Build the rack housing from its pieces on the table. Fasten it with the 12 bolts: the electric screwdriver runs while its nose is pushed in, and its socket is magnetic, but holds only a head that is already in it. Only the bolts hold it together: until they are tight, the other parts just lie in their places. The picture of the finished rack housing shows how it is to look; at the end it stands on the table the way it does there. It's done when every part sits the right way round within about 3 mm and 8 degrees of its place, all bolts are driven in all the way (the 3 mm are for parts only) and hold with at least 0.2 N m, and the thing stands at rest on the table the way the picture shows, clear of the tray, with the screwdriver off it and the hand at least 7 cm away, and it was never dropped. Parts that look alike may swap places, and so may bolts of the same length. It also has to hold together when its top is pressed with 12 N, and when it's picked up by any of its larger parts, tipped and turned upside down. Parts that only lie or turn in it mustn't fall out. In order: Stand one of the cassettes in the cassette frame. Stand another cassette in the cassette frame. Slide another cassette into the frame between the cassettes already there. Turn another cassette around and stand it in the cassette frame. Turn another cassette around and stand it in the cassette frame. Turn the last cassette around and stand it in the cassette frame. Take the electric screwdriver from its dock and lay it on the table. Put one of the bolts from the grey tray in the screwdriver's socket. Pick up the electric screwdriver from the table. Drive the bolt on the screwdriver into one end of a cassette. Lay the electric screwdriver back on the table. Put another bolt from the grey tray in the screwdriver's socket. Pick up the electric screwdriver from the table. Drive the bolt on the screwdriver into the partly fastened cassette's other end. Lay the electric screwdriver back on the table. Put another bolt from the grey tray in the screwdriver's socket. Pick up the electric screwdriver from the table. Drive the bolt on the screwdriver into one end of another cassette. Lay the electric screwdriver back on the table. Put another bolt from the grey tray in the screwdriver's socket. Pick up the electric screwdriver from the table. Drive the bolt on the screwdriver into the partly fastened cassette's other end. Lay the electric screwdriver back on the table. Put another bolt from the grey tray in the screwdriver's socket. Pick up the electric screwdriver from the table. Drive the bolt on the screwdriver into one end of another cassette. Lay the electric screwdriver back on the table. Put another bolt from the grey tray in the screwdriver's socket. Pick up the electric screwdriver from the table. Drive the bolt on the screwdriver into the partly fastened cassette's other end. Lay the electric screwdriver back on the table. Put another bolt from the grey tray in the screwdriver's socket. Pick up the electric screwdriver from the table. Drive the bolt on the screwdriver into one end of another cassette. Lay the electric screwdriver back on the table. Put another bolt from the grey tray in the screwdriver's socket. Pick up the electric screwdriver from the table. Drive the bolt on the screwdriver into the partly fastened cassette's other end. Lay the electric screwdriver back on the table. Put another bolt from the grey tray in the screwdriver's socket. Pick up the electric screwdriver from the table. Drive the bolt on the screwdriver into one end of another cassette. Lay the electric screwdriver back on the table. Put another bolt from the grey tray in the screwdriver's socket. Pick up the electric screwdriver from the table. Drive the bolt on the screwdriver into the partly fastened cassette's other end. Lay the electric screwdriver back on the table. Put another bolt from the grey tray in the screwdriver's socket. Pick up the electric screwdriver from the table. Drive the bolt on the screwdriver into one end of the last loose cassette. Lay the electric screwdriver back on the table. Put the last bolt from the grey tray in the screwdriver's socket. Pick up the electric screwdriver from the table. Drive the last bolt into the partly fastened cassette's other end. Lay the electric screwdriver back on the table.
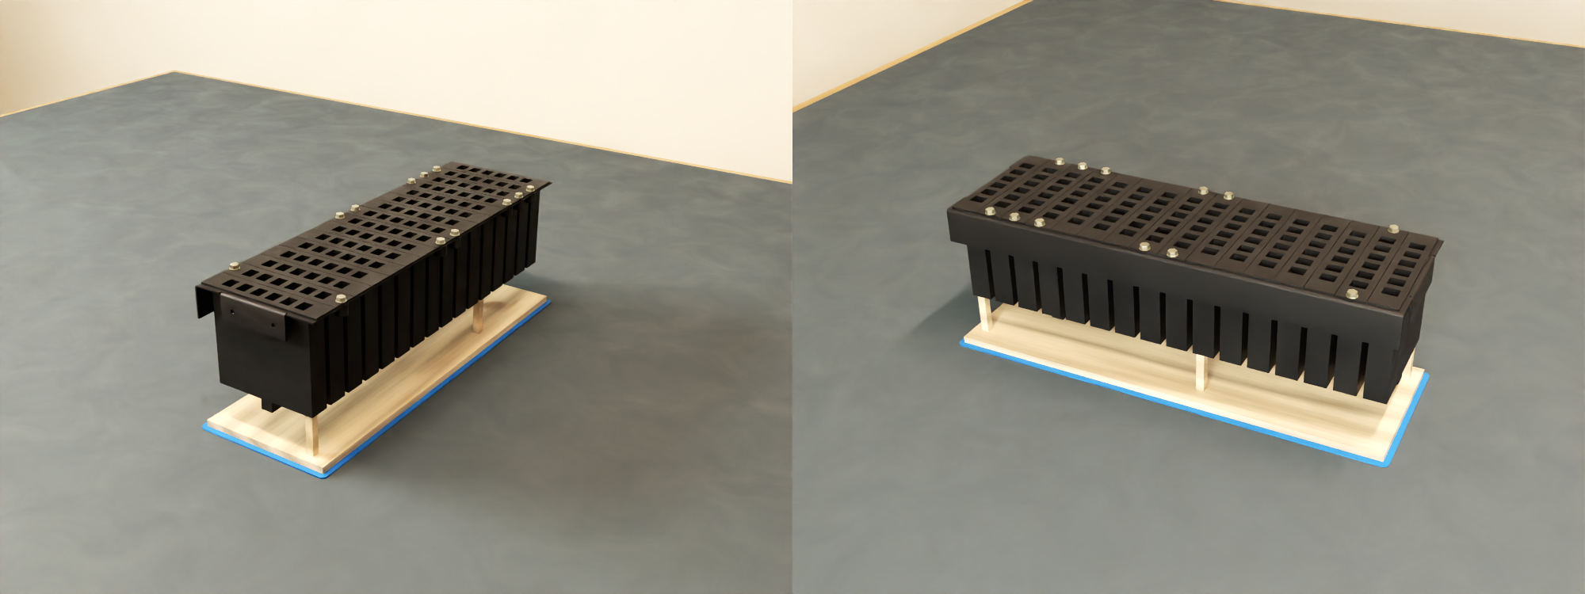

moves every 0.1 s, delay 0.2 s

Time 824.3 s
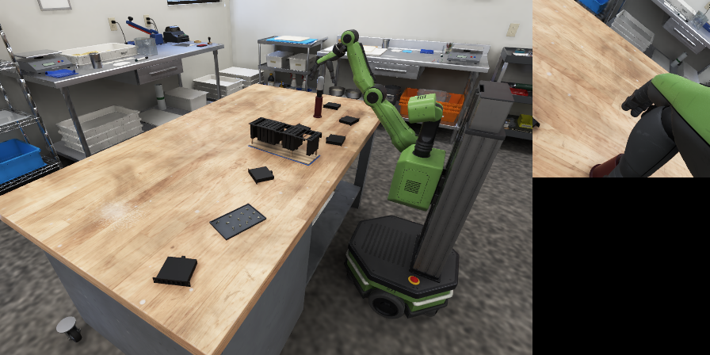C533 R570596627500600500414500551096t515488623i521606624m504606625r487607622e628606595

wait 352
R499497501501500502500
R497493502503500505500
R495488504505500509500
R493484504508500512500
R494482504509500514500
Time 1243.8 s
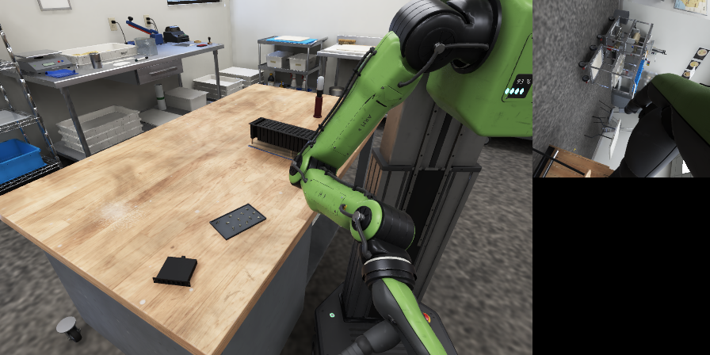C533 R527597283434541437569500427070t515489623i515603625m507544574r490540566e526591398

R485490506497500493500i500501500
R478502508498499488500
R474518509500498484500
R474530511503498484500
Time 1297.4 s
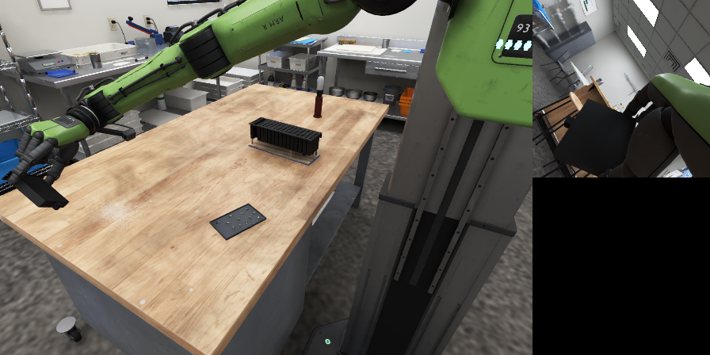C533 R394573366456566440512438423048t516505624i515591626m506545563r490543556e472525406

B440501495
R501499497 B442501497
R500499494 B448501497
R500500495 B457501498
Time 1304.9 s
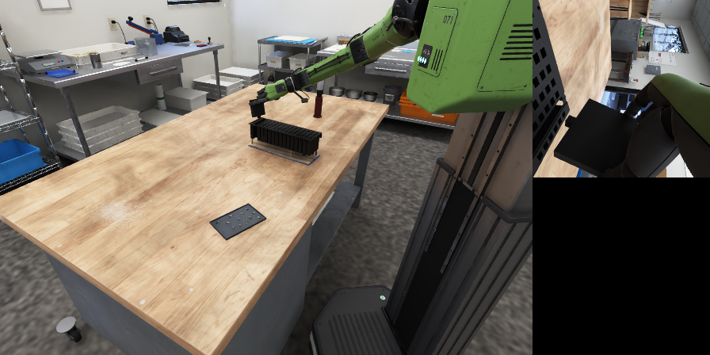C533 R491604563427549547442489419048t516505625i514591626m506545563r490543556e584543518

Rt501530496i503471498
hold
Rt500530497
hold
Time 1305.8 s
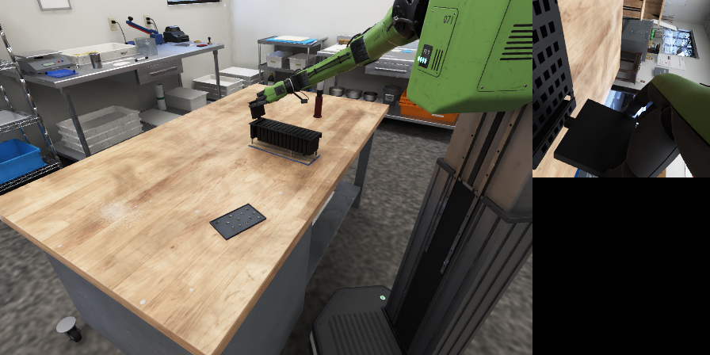C533 R490604563427547550442495419048t515504624i516591626m506545563r490543556e584543518

Rt502530497
hold
hold
hold
hold
hold
Ri501471498
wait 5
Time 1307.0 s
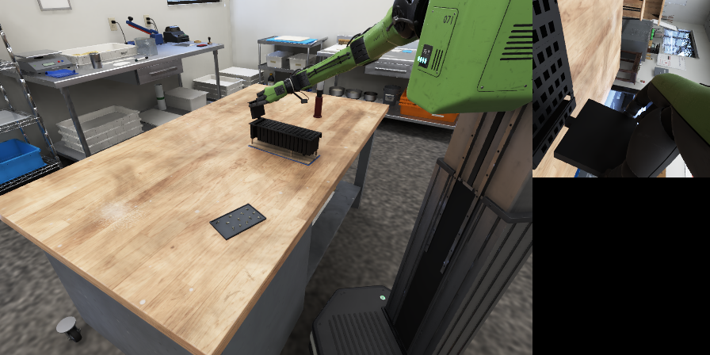C533 R490604563427547550442495419048t516504624i515591626m506545563r490543556e584543518

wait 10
R501501499501499500500
R501503499
R502504499501500501500
R502504499
R502504498501500502500
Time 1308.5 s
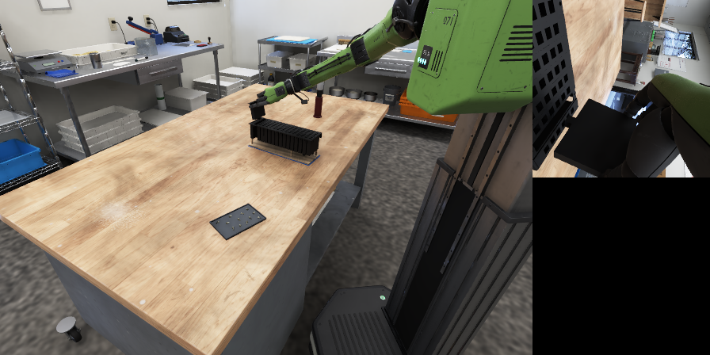C533 R491605563427547550442496418048t516504624i515591626m506545563r490543556e584544518

R501505498t501531497
R501505499501500501500
R501505499501500502500
R501504499
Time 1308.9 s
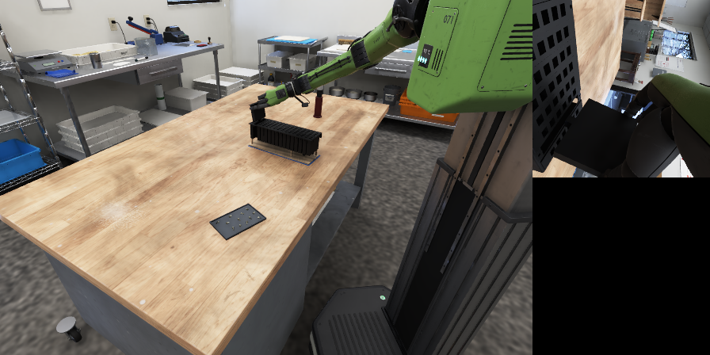C533 R491607562426544550442496419048t516504624i515591626m506545563r490543556e584546517

R501502499
R502501499
R502501499498500500500
R503501500497500501500
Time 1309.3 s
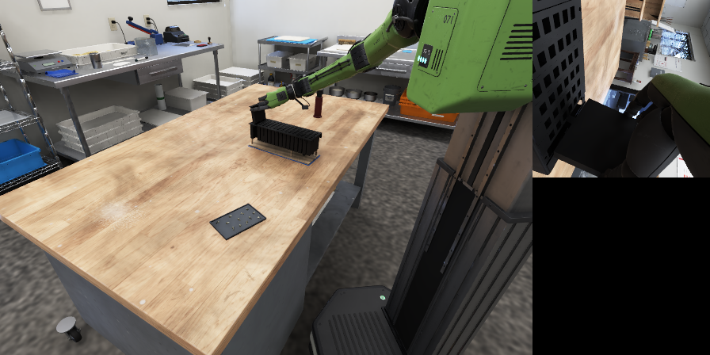C533 R492609562425543551442495419048t516505625i515591626m506545563r490543556e584548516

R503501501497500503500
R502501501497500503500t500530497
R501500501499500502500t500530496i502471497
R500500501501500502500
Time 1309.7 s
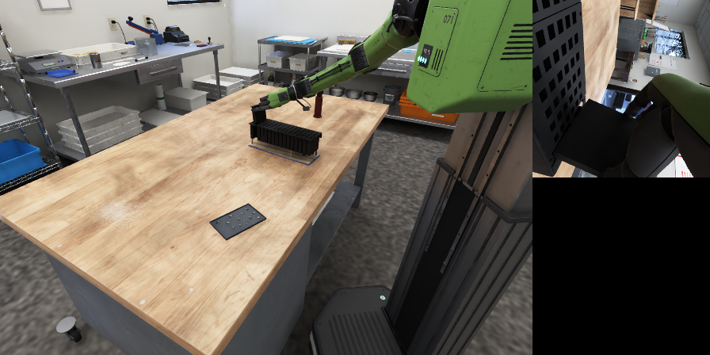C533 R493609562424543549442491419046t516506625i515589626m506545563r490543556e584550515

R499500500501500502500t501530496
R498500501501500502500t502531495i503470496
hold
R500501501501501501500i502472497
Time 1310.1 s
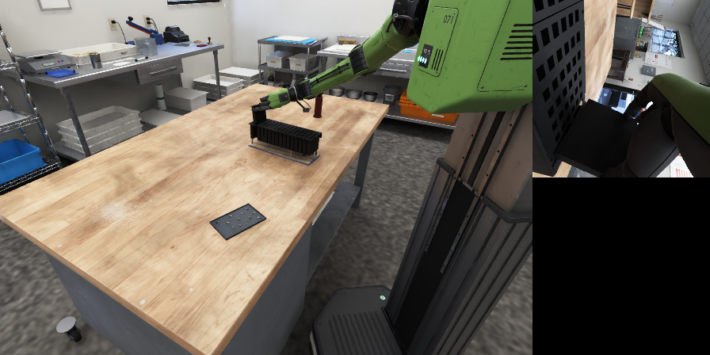C533 R493609562423540549442489419044t514508625i515588626m506545563r490543556e583551514

R501501500501501502500
R502501499501500501500t502527496i501474497
R502500499499499498500t501526497i501475498
R503498499497499496500t501524497i501477498
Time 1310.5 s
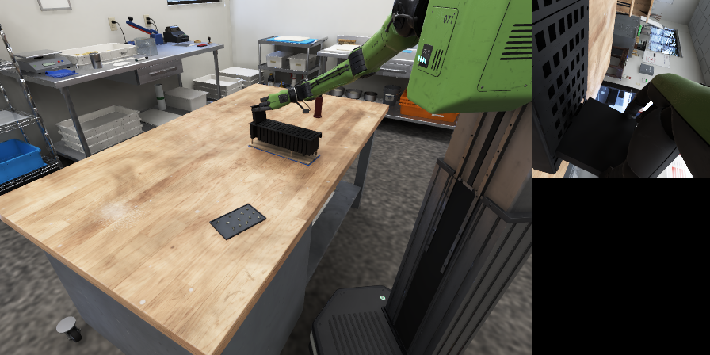C533 R493610563423538551442489419043t515508624i515588626m506545563r490543556e583553513

R504498498496499495500t501522498i501479499
R504499497497499495500t501521498
R503499497497499495500i502480499
R502499498498500497500t501522498i502479499
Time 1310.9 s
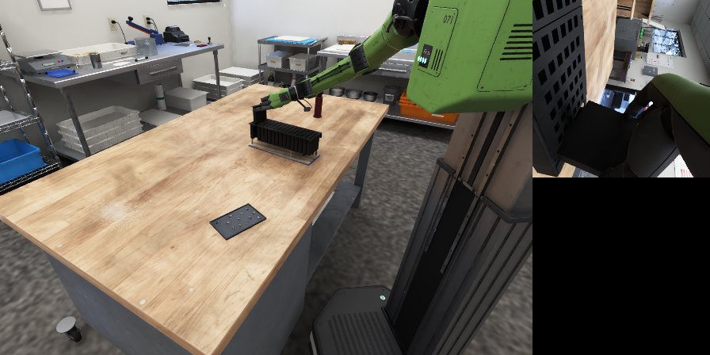C533 R494610562424544548442489419044t515508624i515588626m506545563r490543556e584550515

R501501499499501498500t501524497i502476498
R501502500500501500500t501526497i501475498
R501502500502499502500
R501502500502499503500
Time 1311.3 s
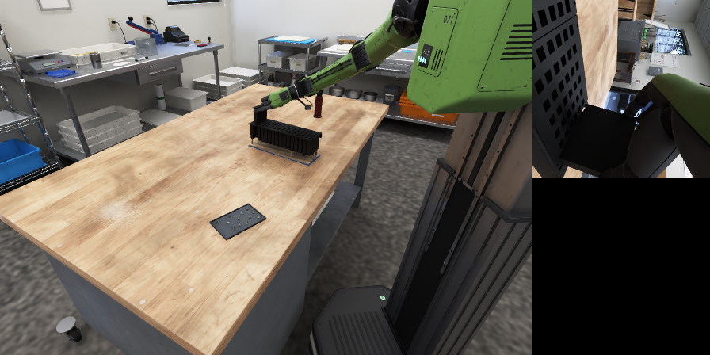C533 R495610561426549547442490419044t515508624i515588626m506545563r490543556e585548516

R500502500501500500500t502526497
R499502499501501498500
R500502499503500499500
R500503498504499500500
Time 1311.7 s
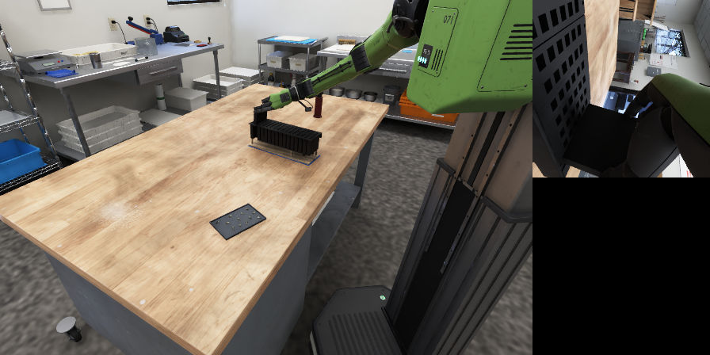C533 R495611561425546548442491419044t515508624i515588626m506545563r490543556e585549515

R499503498504500499500
R498503498504500498500
R498504497504500499500i502474498
R499506497504500500500t501526497i502475498
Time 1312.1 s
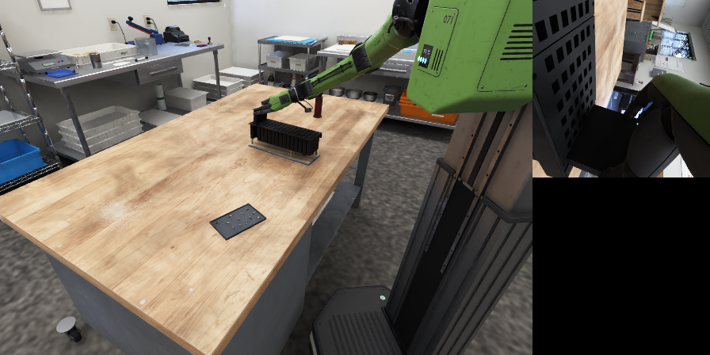C533 R495612561426545550442496419044t515508624i515588625m506545563r490543556e586550515

R499504497503500500500
hold
hold
hold
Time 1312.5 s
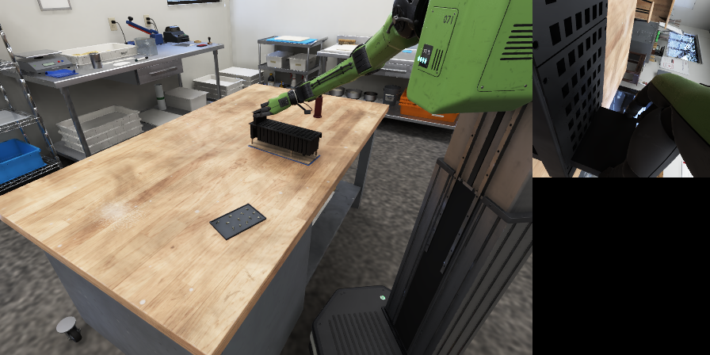C533 R494614560426543553442500419044t515508624i515588625m506545563r490543556e586551515

Ri502474498
R500500500
R500502500t501527496i502474497
R500504499i502473497
R500507500
R500508500t501527497i502475498
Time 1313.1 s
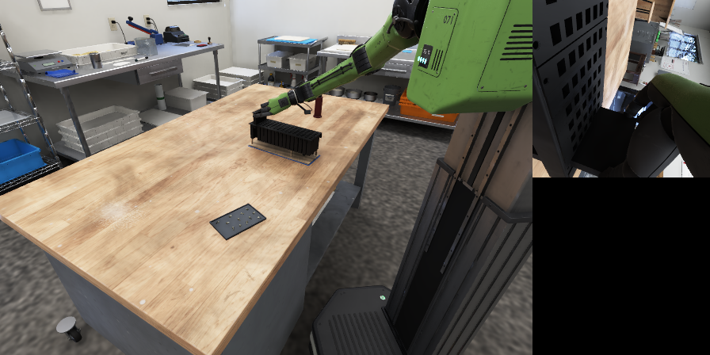C533 R494615560426543553442500419044t515508624i515588626m506545563r490543556e586551515

R500510500t501525497i502476498
R500509500t501523498i501478499
R500509500t501522498i501479499
R500507500
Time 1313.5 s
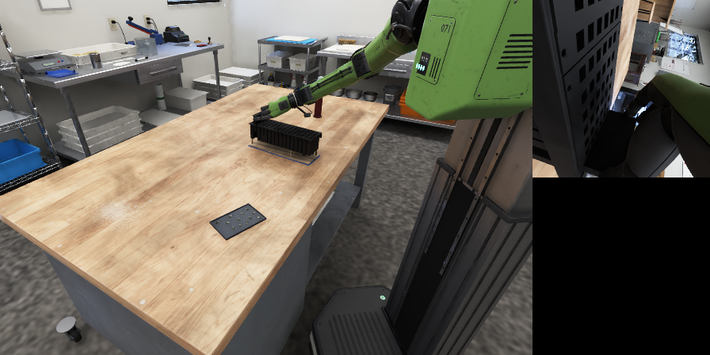C533 R494618560426543553442500419044t515508624i515588625m506545563r490543556e586555515

R500505499i502478499
Rt501524497i502477498
Ri501476498
hold
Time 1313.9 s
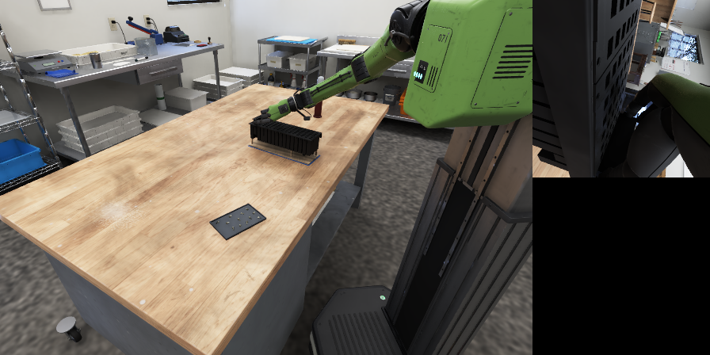C533 R494622560426543553442500419044t515508624i515589625m506545563r490543556e586558515

R500500500
Ri502477498
Rt501523498i502478499
Rt501522498i502479499
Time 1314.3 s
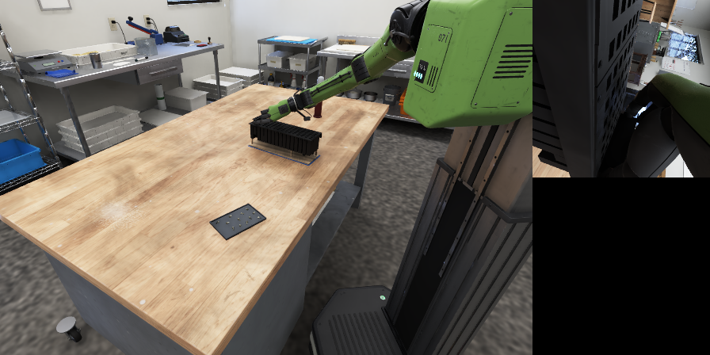C533 R494622560426543553442500419044t515508624i515588625m506545563r490543556e586558514

Rt501517499i501484500
Rt500505500i500495500
Rt500498500i500501500m500500501r500499501
R500500500499500500500t500496500i500502500m500500502
